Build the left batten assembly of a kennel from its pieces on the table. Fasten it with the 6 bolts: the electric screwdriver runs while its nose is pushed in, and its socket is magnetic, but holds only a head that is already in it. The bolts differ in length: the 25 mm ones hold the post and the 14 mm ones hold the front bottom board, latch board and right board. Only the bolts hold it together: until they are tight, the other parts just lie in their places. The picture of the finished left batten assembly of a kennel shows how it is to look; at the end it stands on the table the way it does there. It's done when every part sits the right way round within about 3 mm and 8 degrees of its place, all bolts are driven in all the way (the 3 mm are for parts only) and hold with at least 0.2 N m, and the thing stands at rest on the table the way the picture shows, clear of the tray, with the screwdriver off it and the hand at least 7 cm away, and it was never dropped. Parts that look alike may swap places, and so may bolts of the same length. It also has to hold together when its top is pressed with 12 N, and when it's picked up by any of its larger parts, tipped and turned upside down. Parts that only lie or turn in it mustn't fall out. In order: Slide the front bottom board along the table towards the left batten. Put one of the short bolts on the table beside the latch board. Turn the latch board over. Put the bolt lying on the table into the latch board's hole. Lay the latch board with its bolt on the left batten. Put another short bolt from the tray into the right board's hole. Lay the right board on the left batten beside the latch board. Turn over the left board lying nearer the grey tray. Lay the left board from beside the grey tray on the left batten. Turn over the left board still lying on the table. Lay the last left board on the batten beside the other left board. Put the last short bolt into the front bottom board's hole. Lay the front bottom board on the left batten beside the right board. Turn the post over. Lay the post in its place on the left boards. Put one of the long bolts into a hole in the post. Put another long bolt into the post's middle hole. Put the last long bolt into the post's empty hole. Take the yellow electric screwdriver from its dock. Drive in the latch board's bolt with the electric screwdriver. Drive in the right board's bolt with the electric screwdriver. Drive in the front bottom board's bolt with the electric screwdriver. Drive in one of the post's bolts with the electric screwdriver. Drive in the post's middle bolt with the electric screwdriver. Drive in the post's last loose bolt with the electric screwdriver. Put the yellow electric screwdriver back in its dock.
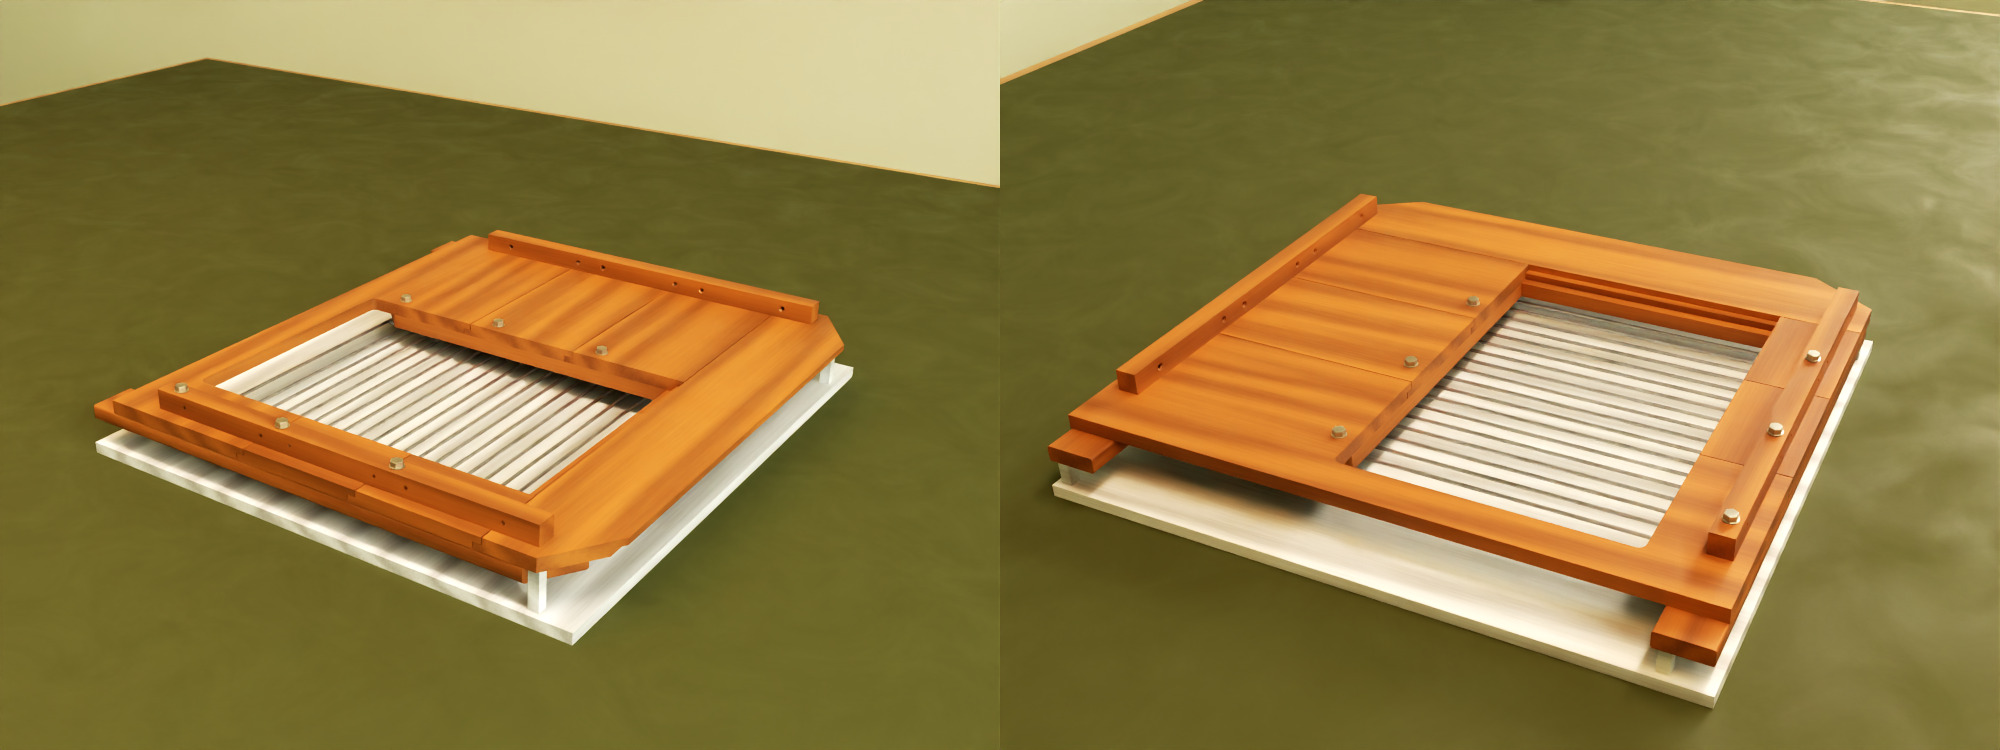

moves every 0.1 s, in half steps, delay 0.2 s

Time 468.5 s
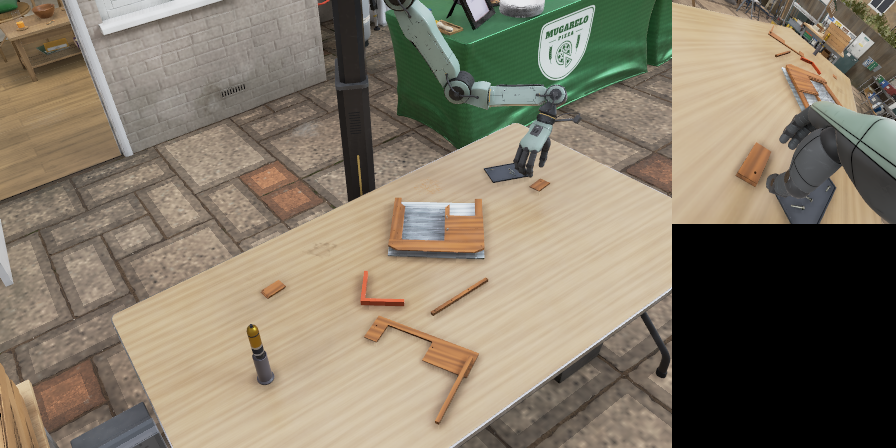C539 R652817698502600497424500435058t519518649i527594650m505595650r484595646e592758755

R504530493
R500526500
R500520500t500501500i500499500m500499500r500499500
R502512499r500498500
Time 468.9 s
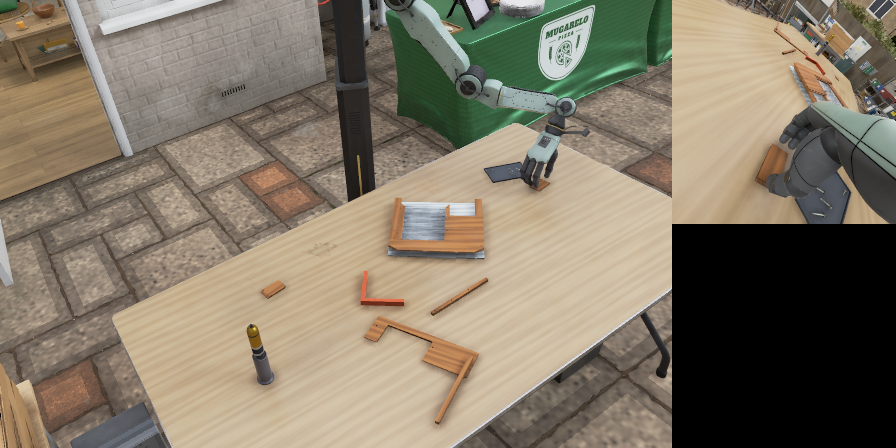C539 R656825693498600500424498435057t519518649i527594650m505595650r484595646e600752750

R500506500t500501500
Rm500499500
Rt501503500i500497500m500497500r500497500
Rt501501500i500499500m500499500r500496500
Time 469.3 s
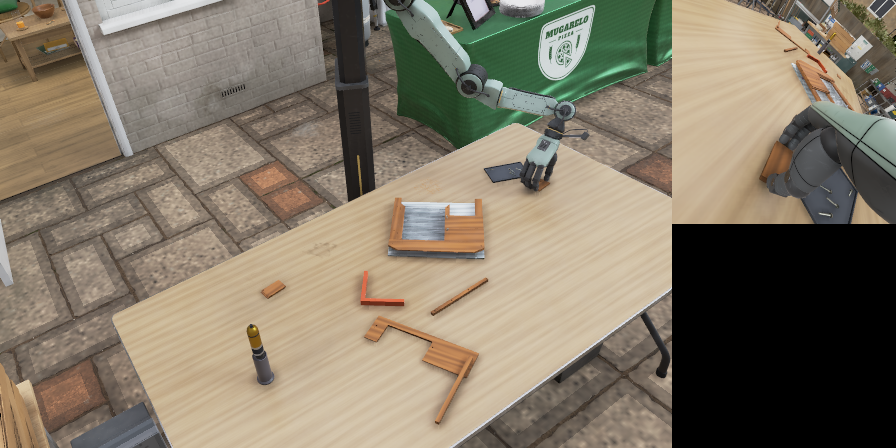C539 R656828693499600499424499435056t519518649i527594650m505594650r484594646e600751750

Rt501507499i500497499m500498499r500495500
hold
Ri500497500r500497500
Rt500506500i500497500m500498500r500498500
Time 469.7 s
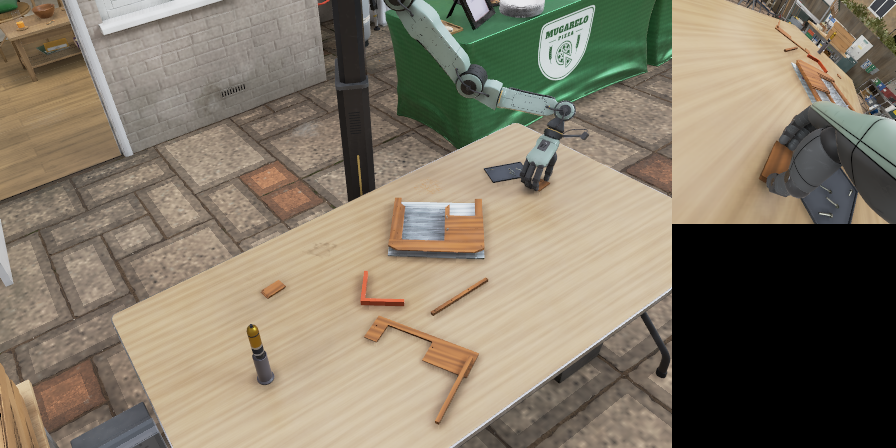C539 R656827693499600499424499435053t519520649i527592650m505592650r484590646e600751750

Ri500497500
Rt500508499i500497500m500497500
Ri500497500
Rt501509499i500497500
Rt501510498
Rt501511498i500496499m500496499
Rt501513498
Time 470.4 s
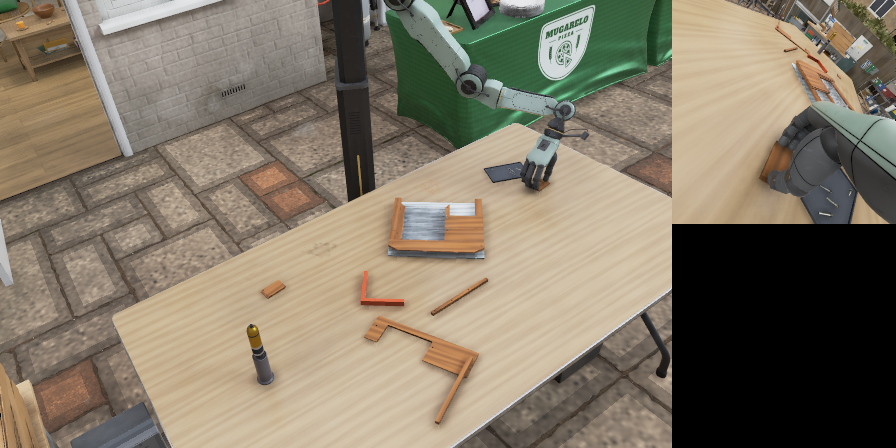C539 R656827693499600499424498435047t520523648i527588649m505591650r484587646e600751750

Ri500495499
Rt501515497i500494499m500495499
Rt501516497
Rt501517497i500493499
Rt501518497m500494499
Ri500492499
hold
R498502501
R498494501
R498480501
R500464500
R502450499
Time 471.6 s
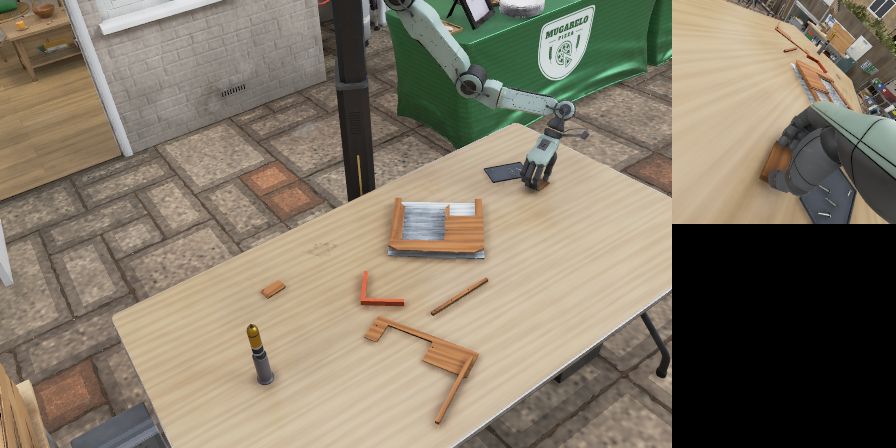C539 R656826693499600499424498435046t519524649i527588650m505592650r484587646e600752750

R500448500
R500460500
R498474501
R500486500
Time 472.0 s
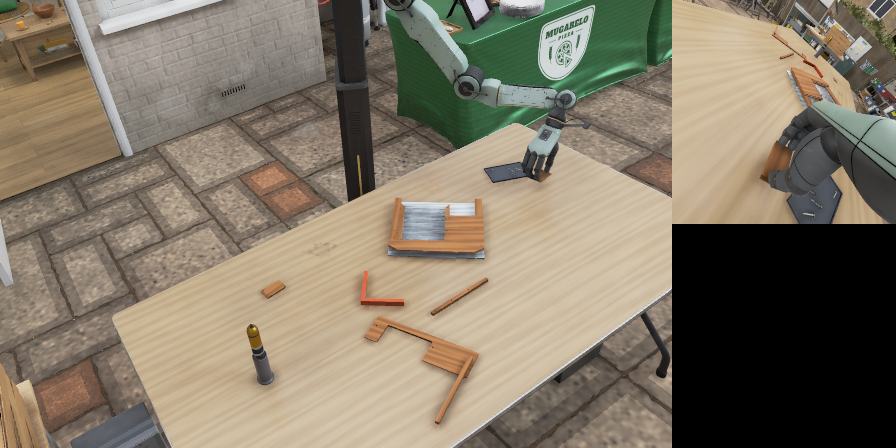C539 R656816693499600499424499435046t519524649i527588650m505592650r484587646e598753751

R500496500
hold
hold
hold
hold
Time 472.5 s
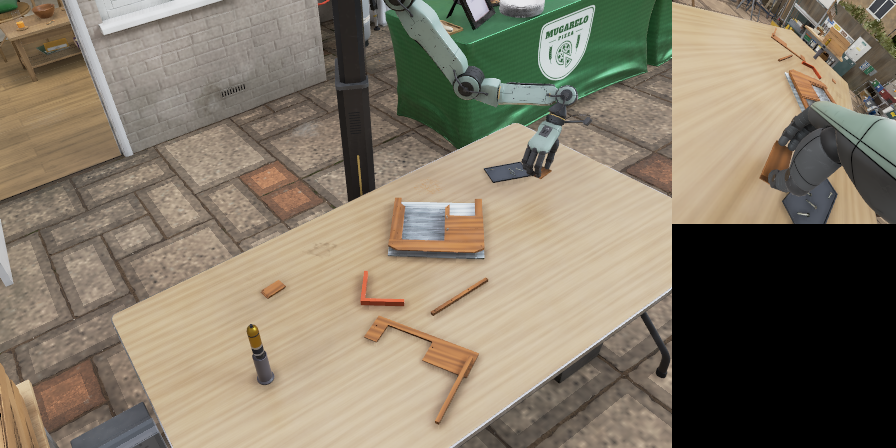C539 R656813693499600499424498435046t519524649i527588650m505592650r484587646e598753751

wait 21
R493500498
R484496494500498500500
R467494486500494500500
R448490477500492500500
R430490472500490500500
R418488467498488501500
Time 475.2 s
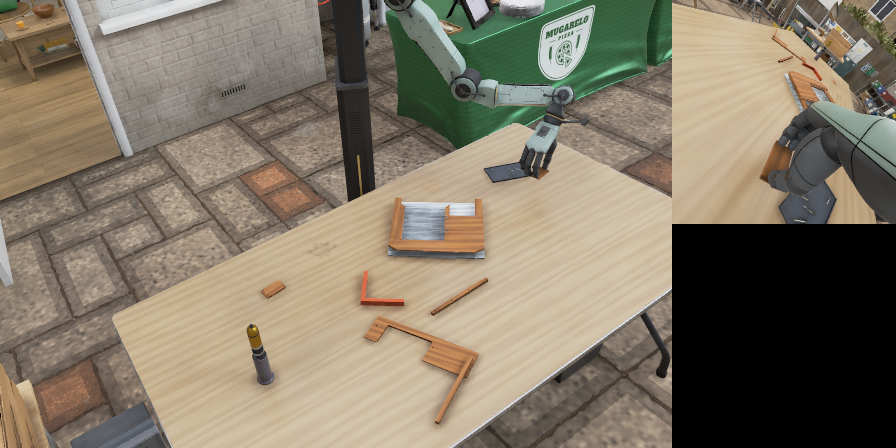C539 R652813691499600499426498433046t519524649i527588650m505592650r484587646e594756751

R411486463498488501500
R408486461501488502500
R410488461499488502500
R411492463498486501500
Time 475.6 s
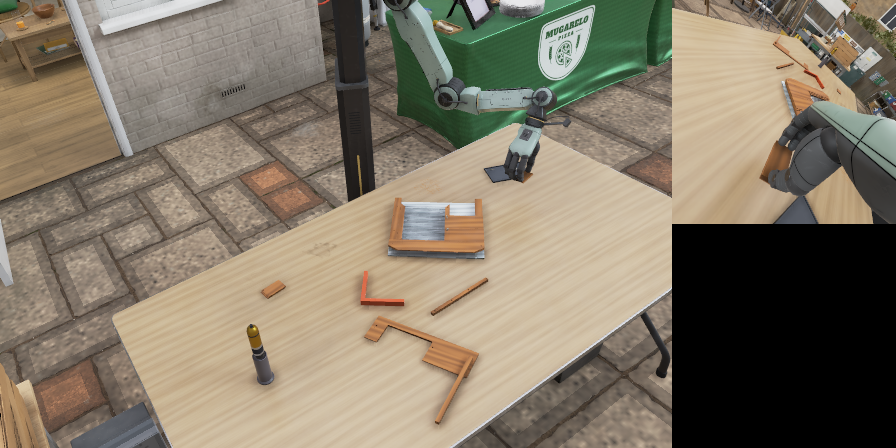C539 R637810685499600499431498427046t519524649i527588650m505592650r484587646e579764753

R411494463498486501500
R410494461499488502500
R410496461499488502500
R411498463498488501500
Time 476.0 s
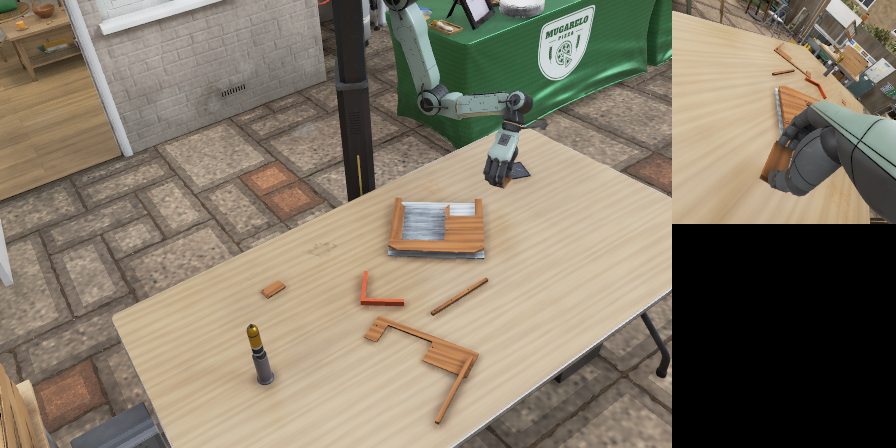C539 R617808676499600499439499421046t519524649i527588650m505592650r484587646e565770756

R411498463498488501500
R408496461497486503500
R410498461497486503500t502517496
R411500463498488501500
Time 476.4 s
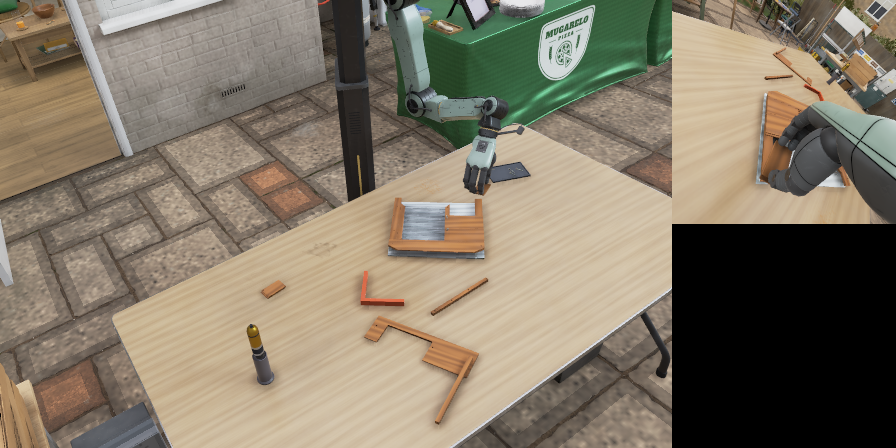C539 R597807667499600499447498415046t519525649i527588650m505592650r484587646e554772759

R410500461498488501500
R408502461498488501500
R408504461498488501500
R411506463496488501500
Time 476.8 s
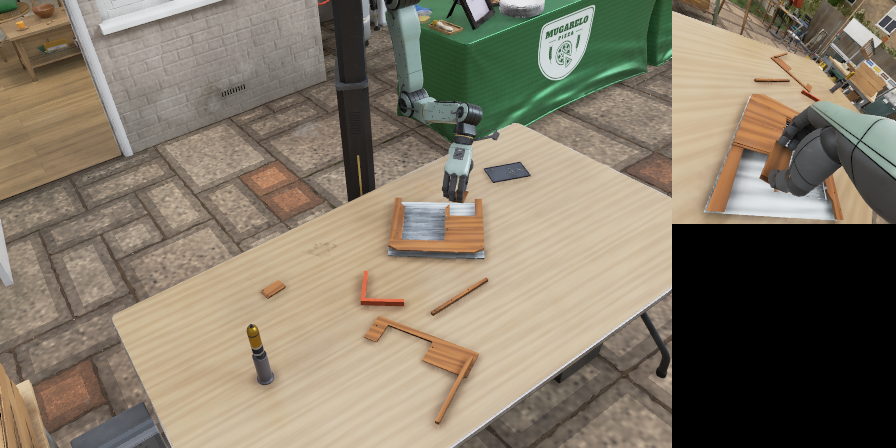C539 R575806657499600498458497409046t519525648i527588650m505592650r484587646e548773762

R411508463496486501500
R411508463499486502500
R410510461499488502500
R408512459498488501500
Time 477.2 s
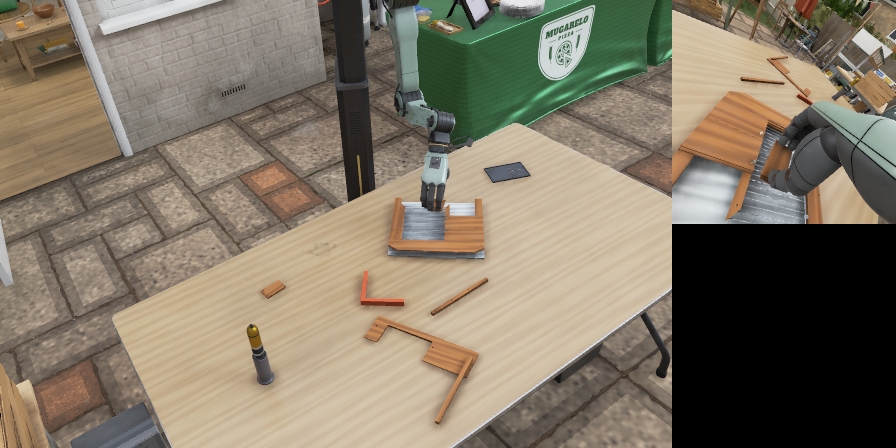C539 R555807648499600496468496405046t519525648i527588650m505592650r484587646e544773762

R408514461498488501500
R413514464498488501500
R427516468498490501500
R443520474498492501500
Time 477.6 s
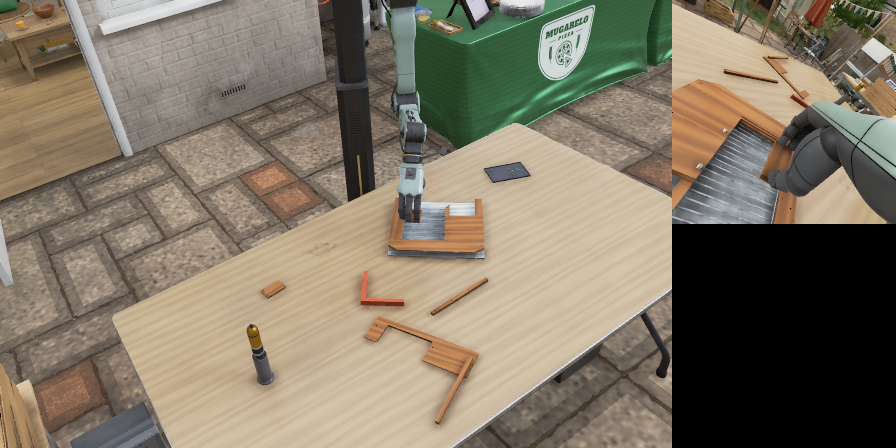C539 R535810640499600496477496403046t519525648i527588650m505592650r484587646e540772756

R460522484
R478522489498498501500
R491518496
R498512501
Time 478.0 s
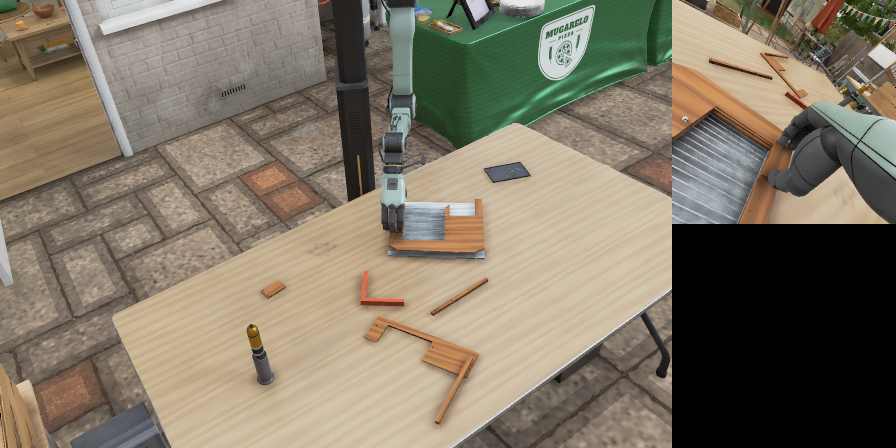C539 R522814634499600495483495401046t519525648i527588650m505592650r484587646e537771751

R500506500
hold
hold
hold
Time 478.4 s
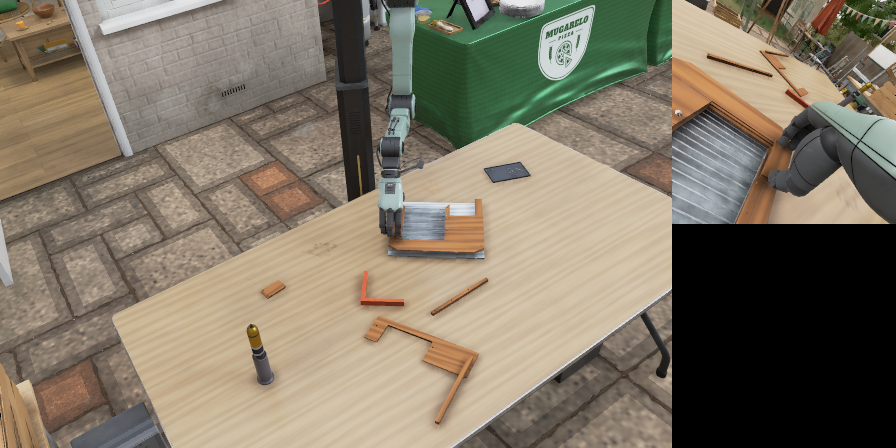C539 R520817633500600495484495401046t519525648i527588650m505592650r484587646e536771750

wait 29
R500502500
R502506499
R502508501501498502500
R502510501
R500510500
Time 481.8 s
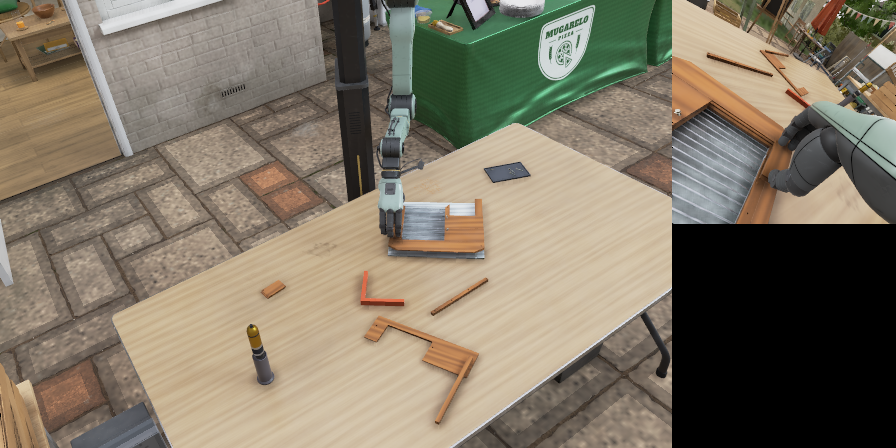C539 R520818633499600495484495401046t519525648i527588650m505592650r484587646e536771751

R499508498
R500506500
R501506502
R501504502
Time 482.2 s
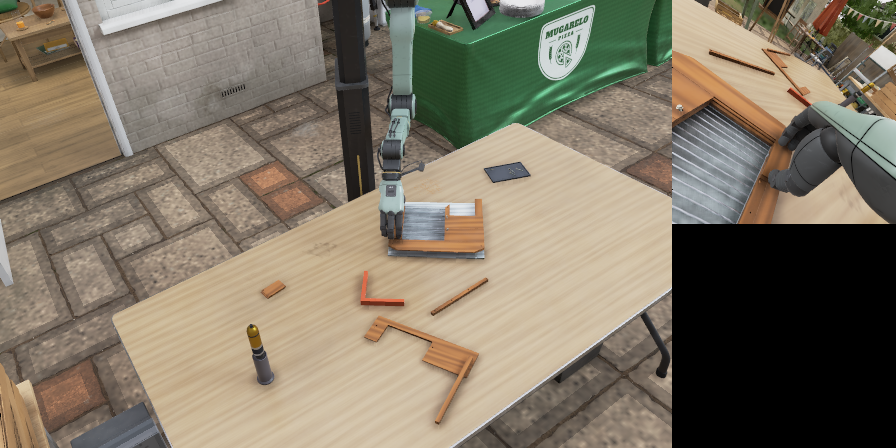C539 R520820633499600495485495401046t519525648i527588650m505592650r484587646e536771750

hold
hold
hold
hold
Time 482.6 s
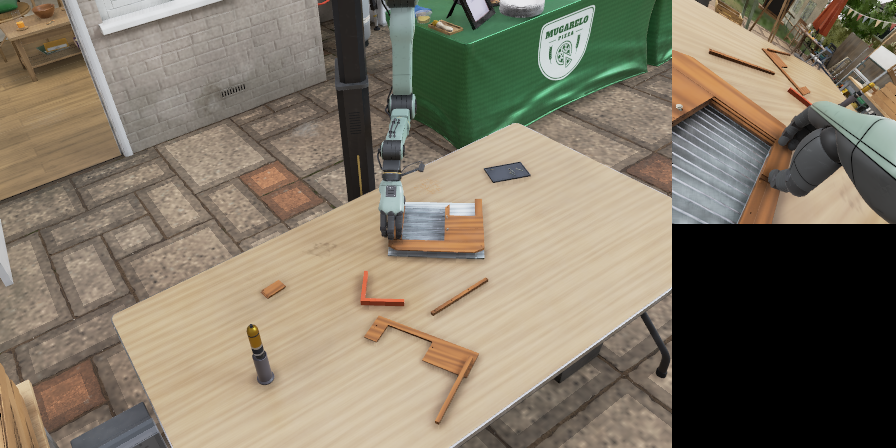C539 R520820633499600495485495401046t519525648i527589650m505593650r484587646e536771751

hold
hold
hold
hold
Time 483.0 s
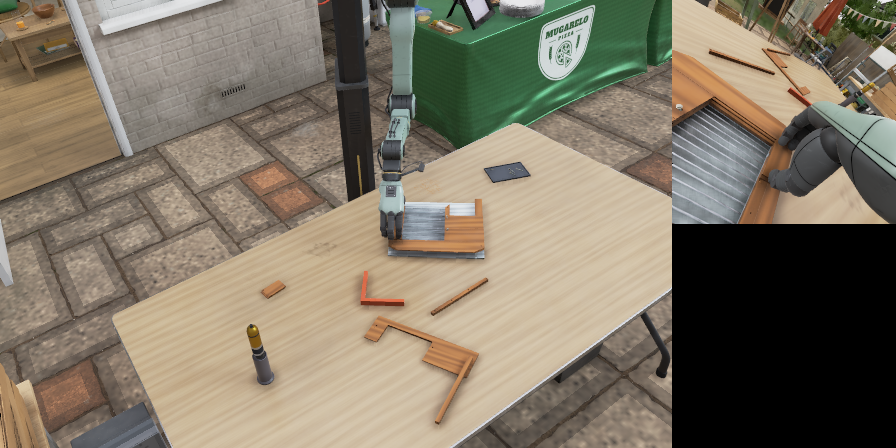C539 R520820633499600495485495401046t519525648i527589650m505593650r484587646e536771751

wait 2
Rt501510499i500495499m501495499r500502500
Rt501500500i500501500m500499499r500505500
Rt500493501i500505500m500501500r500507500
Rt500492500i500506500m500502499r500506500
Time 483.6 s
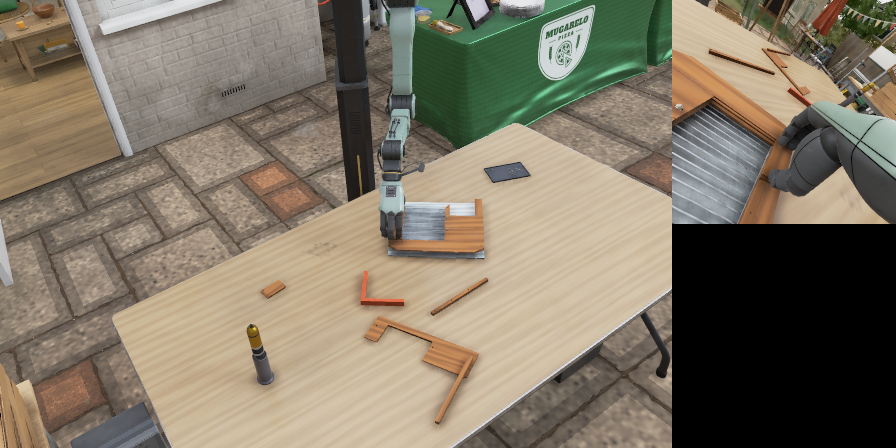C539 R520820633498600495485495401045t519526648i527589650m505592650r484587646e536771751

Rt500491500i500506500m500502500
Rt500492500i500503500m500501500
hold
R500504500502500499500t500500501
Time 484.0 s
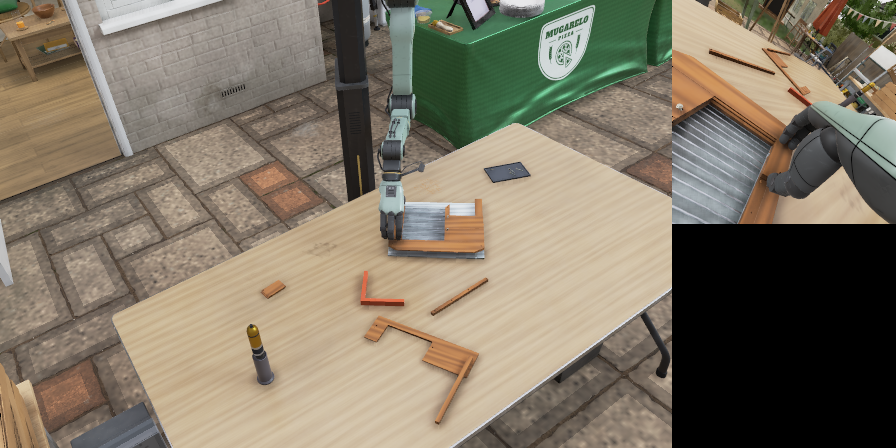C539 R520820633499600495485495401057t519518648i527594650m505594650r484595646e536771751

R499502498t500502500
Ri499500500
R499504496
R498504494t500501500
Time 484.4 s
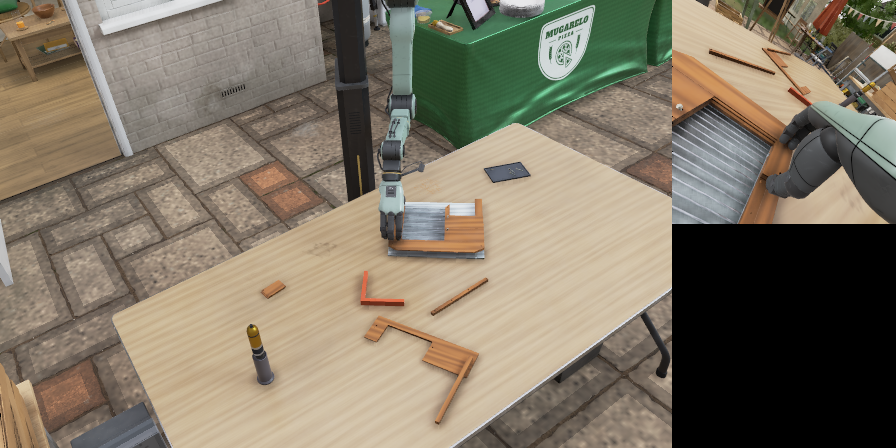C539 R520820633499600495485495401058t519517649i527594650m505594650r484595646e536771750

R498502494
hold
R499496498i501501501m501501501
R498488501
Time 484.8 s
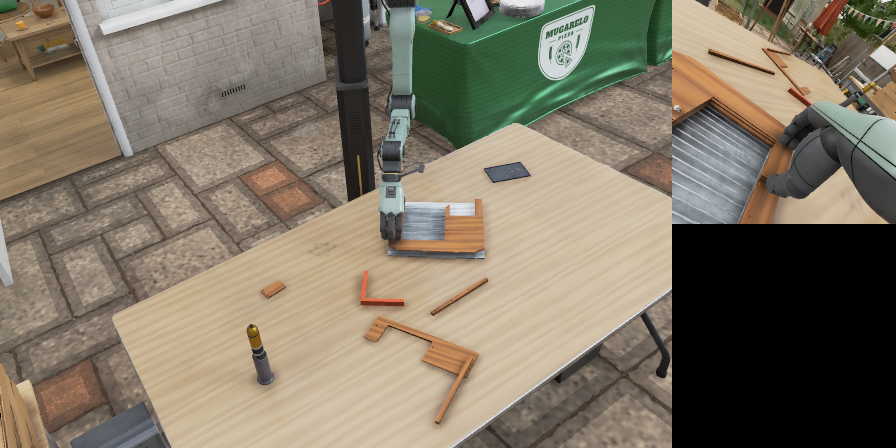C539 R520820632499600495485495401056t519518649i527593650m505593649r484595646e536771749

R494472502m500501500
R487458504
R469452507504500499500i500500499m499500499
R453452509506500498500
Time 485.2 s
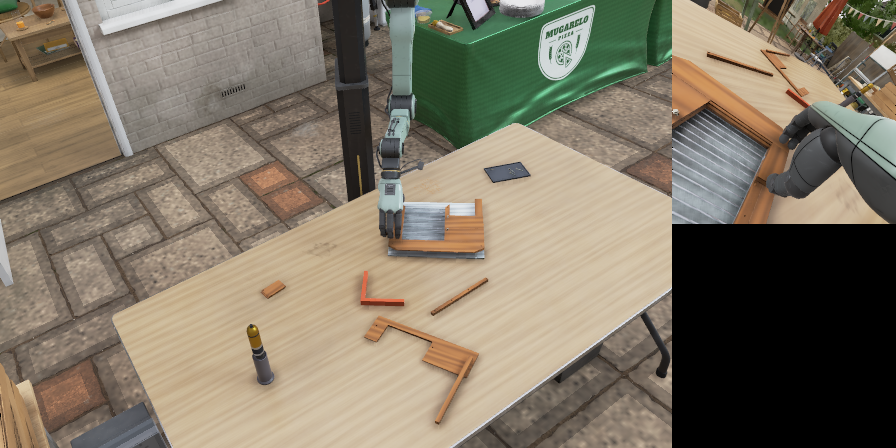C539 R520817632499600496485495401057t519518649i528594651m506594650r484595646e536771749

R455462508
R465476508504500499500
R483488505
hold
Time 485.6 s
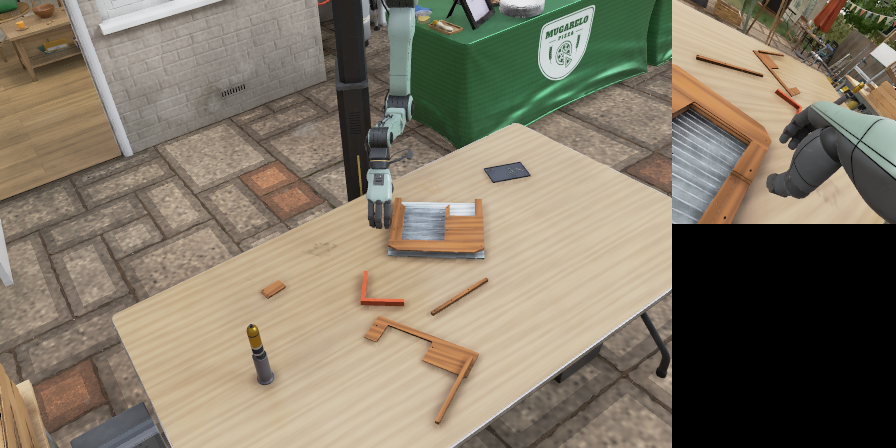C539 R511808634499600498485498401057t519518649i528594650m505594649r484595646e533770747

R500500500
hold
hold
hold
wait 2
